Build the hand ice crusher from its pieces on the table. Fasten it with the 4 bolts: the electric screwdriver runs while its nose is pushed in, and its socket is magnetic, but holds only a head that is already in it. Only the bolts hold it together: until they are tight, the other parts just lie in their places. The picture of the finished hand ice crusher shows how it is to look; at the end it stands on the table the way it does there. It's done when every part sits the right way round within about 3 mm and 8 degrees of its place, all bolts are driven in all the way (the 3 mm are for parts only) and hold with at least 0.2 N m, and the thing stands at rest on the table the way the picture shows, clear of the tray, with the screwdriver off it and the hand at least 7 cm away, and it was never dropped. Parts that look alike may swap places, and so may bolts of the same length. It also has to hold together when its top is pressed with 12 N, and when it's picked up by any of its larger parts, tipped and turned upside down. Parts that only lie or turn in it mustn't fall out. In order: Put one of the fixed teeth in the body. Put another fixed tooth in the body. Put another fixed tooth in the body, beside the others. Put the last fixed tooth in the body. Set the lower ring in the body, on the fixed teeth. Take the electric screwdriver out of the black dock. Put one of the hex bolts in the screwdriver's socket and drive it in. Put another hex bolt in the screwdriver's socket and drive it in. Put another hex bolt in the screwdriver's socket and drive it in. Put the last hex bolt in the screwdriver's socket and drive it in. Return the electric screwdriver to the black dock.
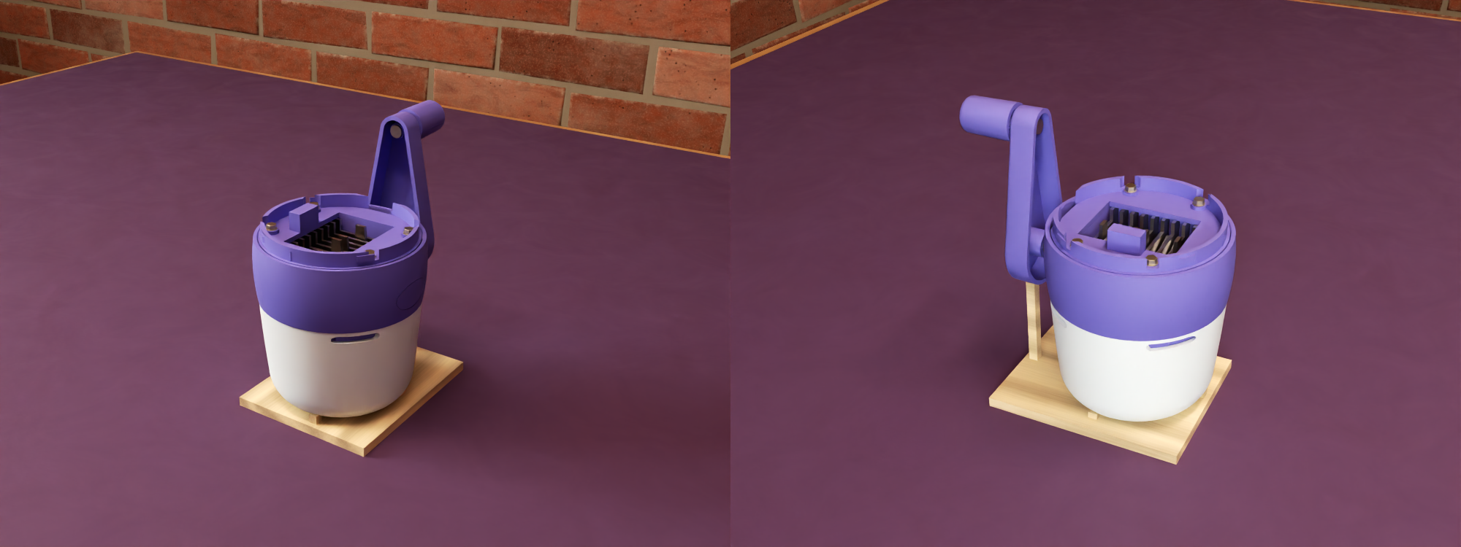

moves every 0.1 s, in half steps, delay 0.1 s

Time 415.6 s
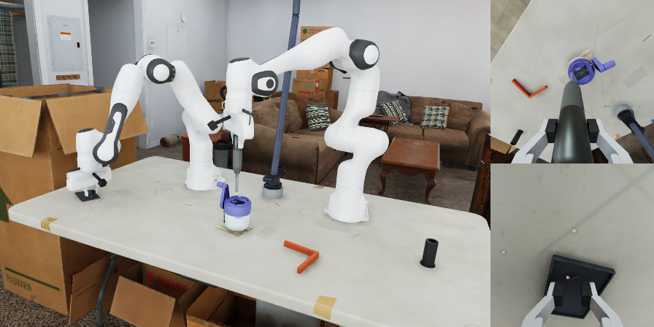C517 R336664650500600501446501416019e406525672 L498583575501600499464501593033e604503625

R499500499500462500500
R500500497500462500500
R499500499500462500500
R499500499500462500491
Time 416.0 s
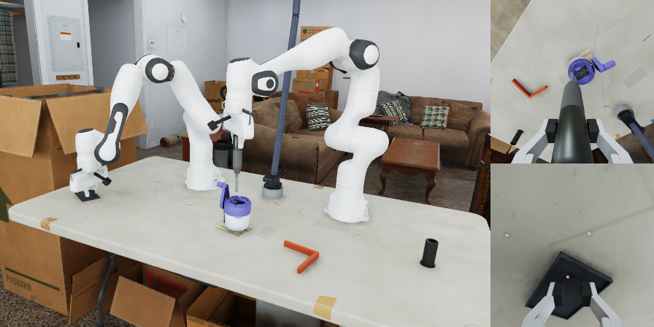C517 R336664650500600501472501404019e405525674 L498583575501600499464501593033e604503625

R499500499500462500500
R499500499500462500500
R499500499499462499500
R499500499499462499500
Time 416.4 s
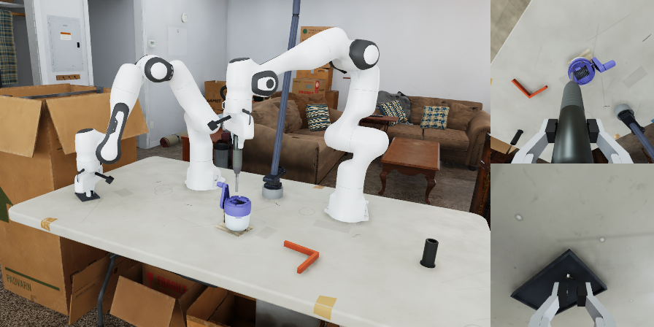C517 R336664650500600501501501400010e404525676 L498583575501600499464501593033e604503625

R499500499500462500500
R500500497500462500500
R499500499500462500500
R499502499500462500500
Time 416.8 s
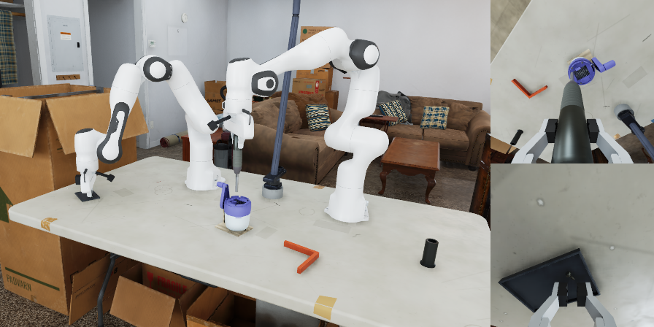C517 R336664649500600501533501406010e402525679 L498583575501600499464501593033e604503625

R499502499500462500500
R499500499499464499500
R499500499499470499500
R499502499500476500500
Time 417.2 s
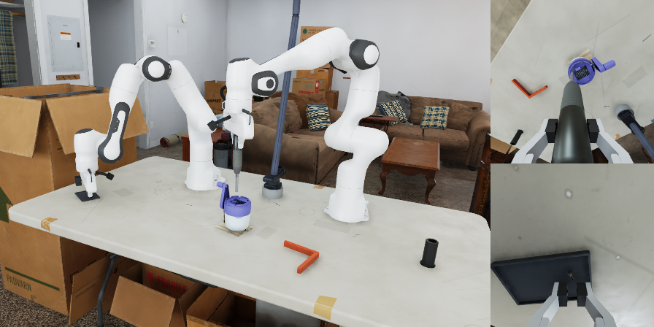C517 R335664649500600500553500415010e401525681 L498583575501600499464501593033e604503625

R501508499500484500500
R500512500500490500500
hold
hold
